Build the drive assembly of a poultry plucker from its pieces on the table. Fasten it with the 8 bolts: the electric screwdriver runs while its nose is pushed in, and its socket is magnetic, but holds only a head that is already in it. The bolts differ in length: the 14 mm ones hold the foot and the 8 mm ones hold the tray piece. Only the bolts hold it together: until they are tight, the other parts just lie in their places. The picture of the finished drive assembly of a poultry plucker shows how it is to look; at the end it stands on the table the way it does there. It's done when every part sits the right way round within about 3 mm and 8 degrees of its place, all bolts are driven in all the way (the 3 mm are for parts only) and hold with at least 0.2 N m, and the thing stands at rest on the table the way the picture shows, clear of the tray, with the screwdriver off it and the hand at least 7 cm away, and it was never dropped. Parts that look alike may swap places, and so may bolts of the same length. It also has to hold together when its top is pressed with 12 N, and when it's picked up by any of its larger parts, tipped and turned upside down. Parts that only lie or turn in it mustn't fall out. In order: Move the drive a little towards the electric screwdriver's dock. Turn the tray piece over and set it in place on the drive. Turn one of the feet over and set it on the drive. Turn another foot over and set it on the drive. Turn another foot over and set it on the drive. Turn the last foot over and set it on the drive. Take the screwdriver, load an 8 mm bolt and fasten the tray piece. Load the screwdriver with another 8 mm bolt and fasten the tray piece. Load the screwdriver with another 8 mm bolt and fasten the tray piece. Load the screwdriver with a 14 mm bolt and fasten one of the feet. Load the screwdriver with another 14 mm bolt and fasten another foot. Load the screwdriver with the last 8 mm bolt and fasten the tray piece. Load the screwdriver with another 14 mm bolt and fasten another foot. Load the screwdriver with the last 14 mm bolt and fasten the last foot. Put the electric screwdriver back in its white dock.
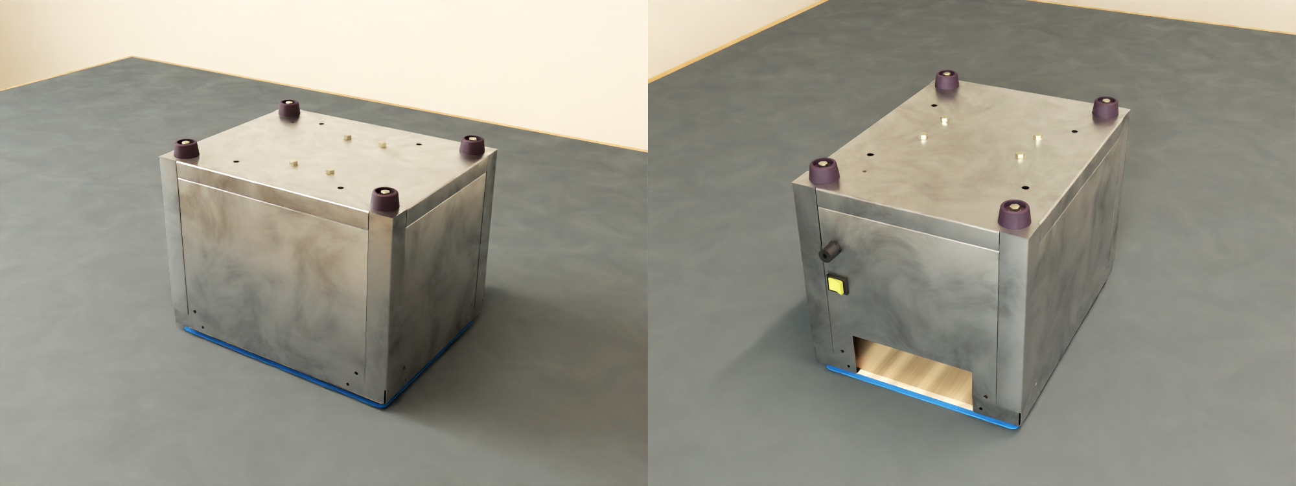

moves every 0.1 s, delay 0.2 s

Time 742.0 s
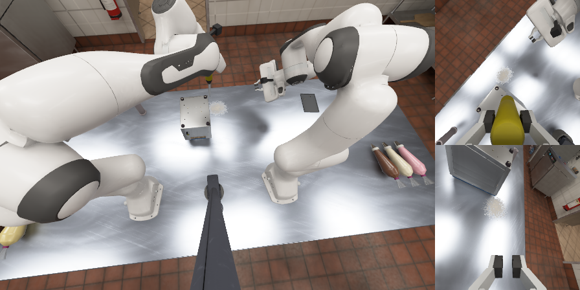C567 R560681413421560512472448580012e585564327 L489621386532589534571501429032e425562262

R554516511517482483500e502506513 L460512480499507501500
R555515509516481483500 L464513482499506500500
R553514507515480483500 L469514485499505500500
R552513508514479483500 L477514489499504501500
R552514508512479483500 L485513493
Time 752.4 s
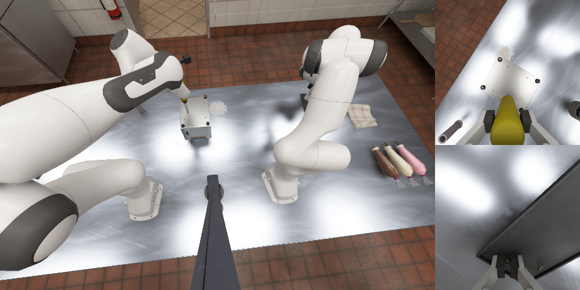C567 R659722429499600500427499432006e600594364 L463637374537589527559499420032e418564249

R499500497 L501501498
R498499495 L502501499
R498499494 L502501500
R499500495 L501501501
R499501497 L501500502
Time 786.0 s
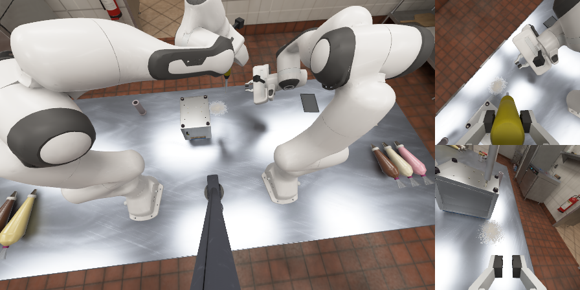C567 R543678409409540513495458591012e583564328 L513620394531589534574500432032e424560285

R553515506519485481500 L492503454500505501500
R551516505518484481500 L486504459499506501500
R550516505518483481500 L478505465499506501500
R550516506517482481500 L471507471499505501500
R550515507515480481500 L468508477499504501500e486509468
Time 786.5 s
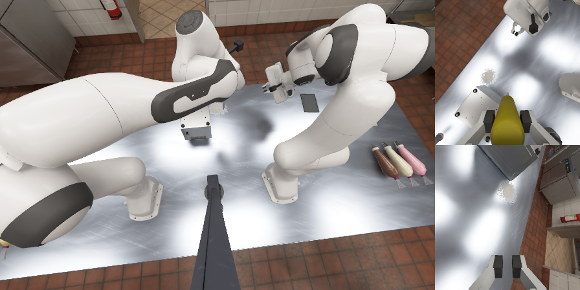C567 R572687413426567510451437560012e587565331 L509623368535588531565500424032e423563254

R549515508514479482500 L470509484499503501500
R548514509513479482500 L476509489499502501500
R549513508512478482500e501507514 L483509494
R550513508511477482500 L490507498500501501500
R550515507509476482500 L495505500
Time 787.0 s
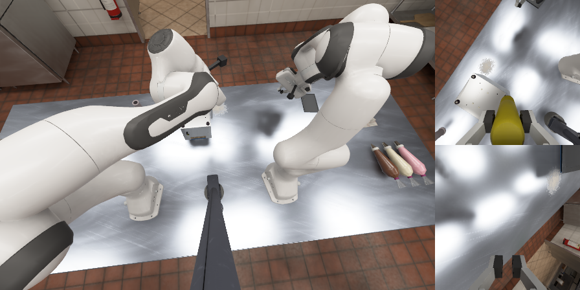C567 R599694416448585507416448517012e590568337 L494628358537589528560500420032e417567242

R549515506507476483500 L499503500
R549514506506475483500 L500501500
R549514506505474483500
R548514506504474484500
R544514507502476485500
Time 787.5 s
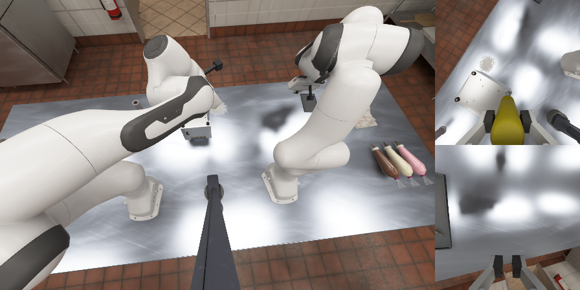C567 R623701419472596503407473474012e592572343 L492630358536589528560501420032e416567242

R540515507501480487500
R532516506501484489500
R524516503501489492500
R513513502500493495500
R506510501
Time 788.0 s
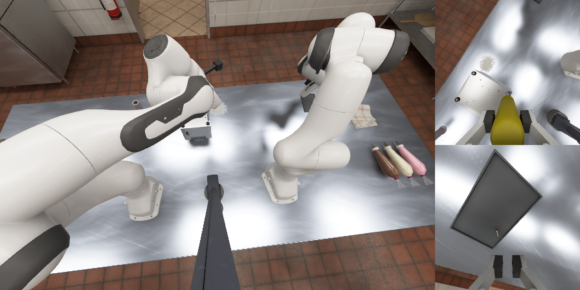C567 R646709422497600500424497435012e596581354 L492630358536589528560501420032e416567242

R501507501
hold
hold
hold
hold
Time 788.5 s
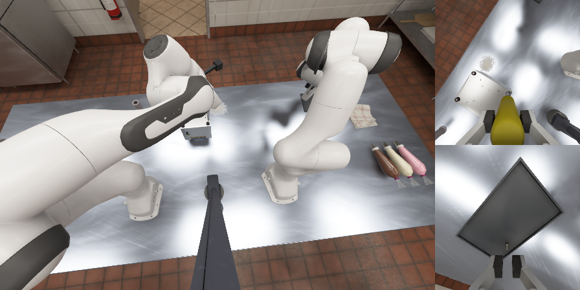C567 R649713423500600500426499432012e596583356 L492630358536589528560501420032e416567242

L500500500500500499500
hold
hold
hold
hold
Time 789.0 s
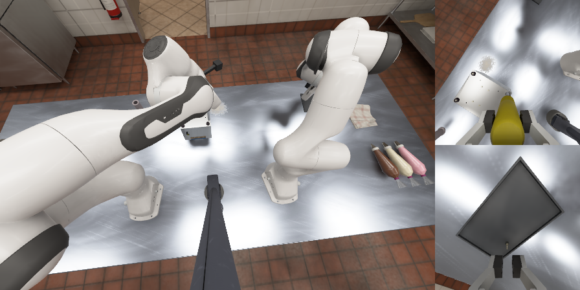C567 R649713423500600500426499432012e596583356 L492630358537589528560501420032e416567243

hold
hold
hold
hold
hold
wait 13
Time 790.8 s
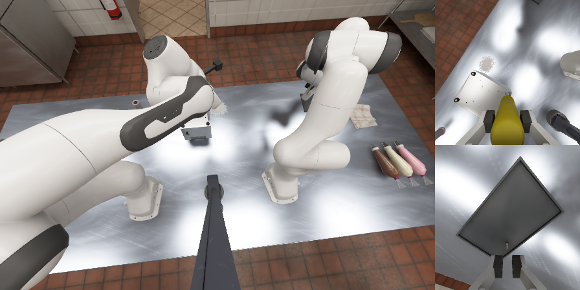C567 R649713423500600500426499432012e596583356 L492630358537589528560501420032e416567243

hold
hold
hold
hold
hold
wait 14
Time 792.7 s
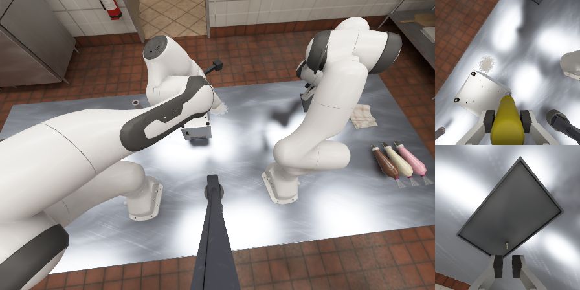C567 R649713423500600500426499432012e596583356 L492630358537589528560501420032e416567243

hold
hold
hold
hold
hold
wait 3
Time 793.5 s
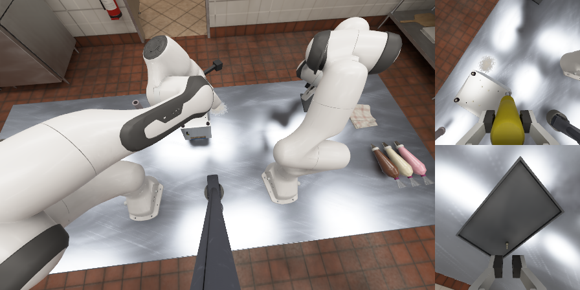C567 R649713423500600500426499432012e596583356 L492630358537589528560501420032e416567243

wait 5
R500501499 L499499500
R500504499 L498501499
R500508500 L497502498
R500512500 L496503497
R500514500 L497502498
R501514501e500509508 L498502499
R501511501 L499502500
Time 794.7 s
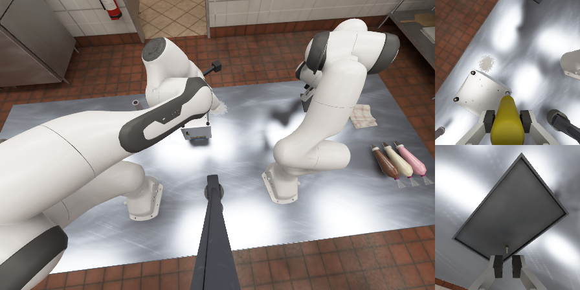C567 R649716423500600500426499432012e597585357 L491631357537588528560500420032e416567242

R501508500 L499502500
R501505500 L500502500
R500504500 L500502499
R499502500501500500488 L500502499
R500500500 L500502500
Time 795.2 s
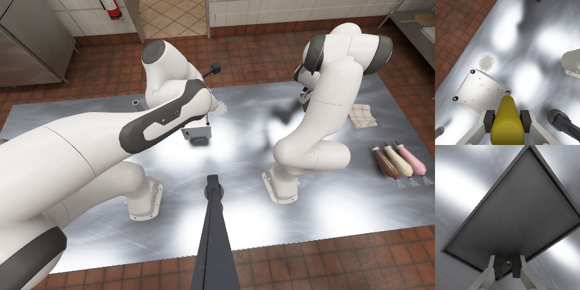C567 R649721423500600500426499432012e597589360 L491633357537589528560501420032e415567242

R500500501500500500500 L500503500
hold
hold
L500502500
hold
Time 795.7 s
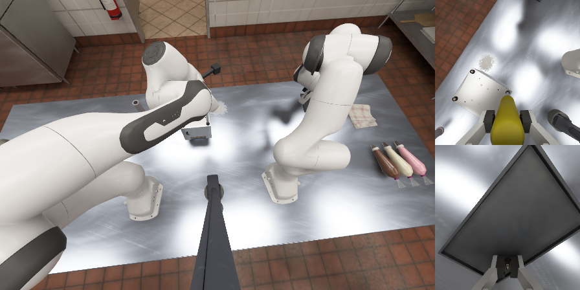C567 R649722423500600500426500432006e598589360 L491633357537589528560501420032e415567242

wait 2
R500500499
R501500499
R502499499
R503498499
R504498499
R505499498
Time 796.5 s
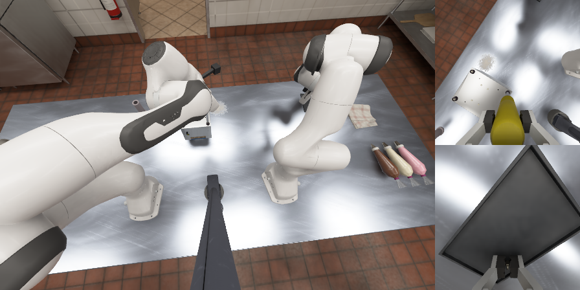C567 R650722423500600500426500432006e598589360 L491633357537589528560501420032e415567242

R506500497
R506500497
R505501498
hold
R501502500
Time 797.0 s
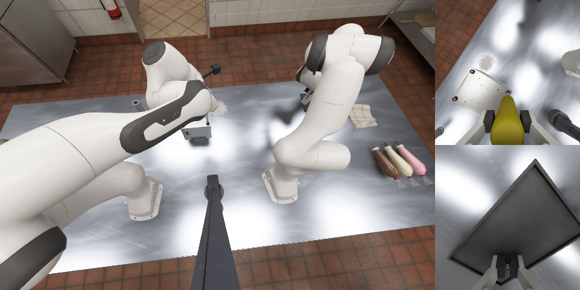C567 R652721421500600500426500432006e599589360 L491633357537589528560501420032e415567242

R500501500500500500514
R500501499500500500505
R500500500
hold
hold
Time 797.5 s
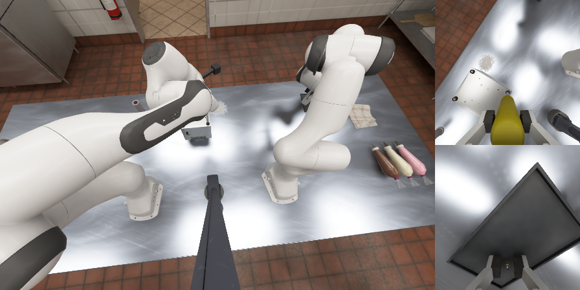C567 R653722421500600500426500432020e600589360 L491633357537589528560501420032e415567242

hold
hold
hold
hold
hold
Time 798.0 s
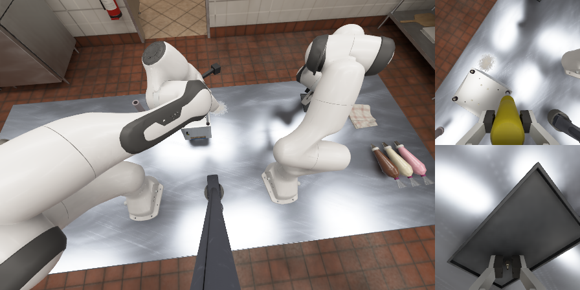C567 R653722421500600500426500432011e600589360 L491633357537589528560501420032e415567242

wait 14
R500498500
R499496500 L499503500
R499492501 L499504500
R498489502 L500505500
R497486504500500500503 L500505499
R494485506 L500505499
R494486507 L500505500
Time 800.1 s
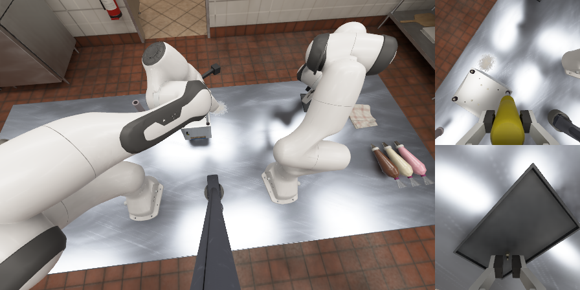C567 R652717422500600500426500432011e598586358 L491633357537588529560501420032e415567242

R494491506 L501505501
R496495504500500500496 L500505502499500500500
L499504501
L498503500
L499503497
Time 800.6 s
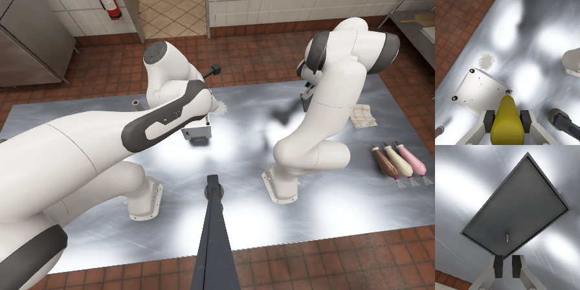C567 R649713425500600500426500432010e596584357 L490634358536589527560501420032e416567243

L500504497
L502504497
L503504498
L504504499
L503504501
